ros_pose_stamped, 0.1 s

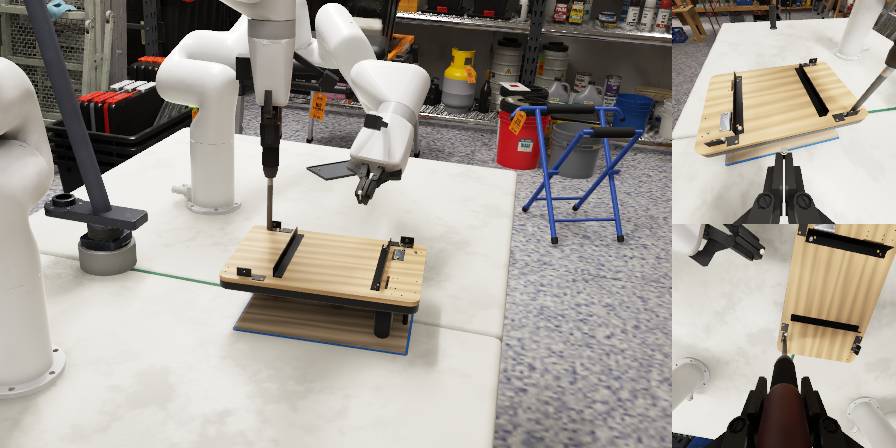R 292 54 280, 1 0 -100, 25 -97 0, 34. L 440 151 159, -13 -79 -60, -99 16 1, 2. Camera 670 -1010 610, -22 89 -40, 96 26 5
right_pose: {position: {x: 0.2921, y: 0.0542, z: 0.2795}, orientation: {x: 0.992, y: 0.127, z: 0.007, w: 0.001}}
right_gripper: {position: 0.0340}
left_pose: {position: {x: 0.4397, y: 0.1506, z: 0.1586}, orientation: {x: 0.582, y: -0.680, z: 0.287, w: 0.341}}
left_gripper: {position: 0.0017}

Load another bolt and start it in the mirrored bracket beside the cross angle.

right_pose: {position: {x: 0.2917, y: 0.0541, z: 0.2807}, orientation: {x: 0.992, y: 0.127, z: 0.001, w: 0.003}}
right_gripper: {position: 0.0000}
left_pose: {position: {x: 0.4380, y: 0.1069, z: 0.1652}, orientation: {x: 0.541, y: -0.672, z: 0.314, w: 0.397}}
left_gripper: {position: 0.0000}
